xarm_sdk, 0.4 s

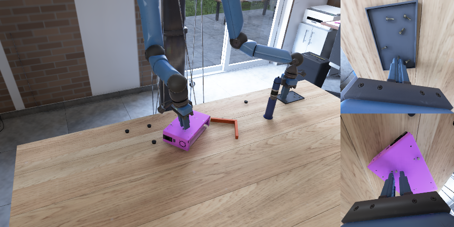R 520 -199 852, -3 20 -98, -98 -19 -1, 16. L 392 486 782, -1 -5 -100, 97 -25 1, 2. Base. Camera 1356 -606 1547, -77 31 -56, 37 93 0
right.set_servo_cartesian([519.8, -199.1, 851.8, -179.3, 11.9, -78.9])
right.set_gripper_position(146)
left.set_servo_cartesian([391.6, 486.3, 781.8, 179.7, 2.9, 75.7])
left.set_gripper_position(20)
base.move(0.0, 0.0, 0.0)

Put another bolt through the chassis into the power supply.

right.set_servo_cartesian([511.6, -172.6, 872.4, -179.4, 14.1, -79.4])
left.set_servo_cartesian([396.0, 446.6, 797.0, 183.9, 5.6, 93.1])
left.set_gripper_position(34)
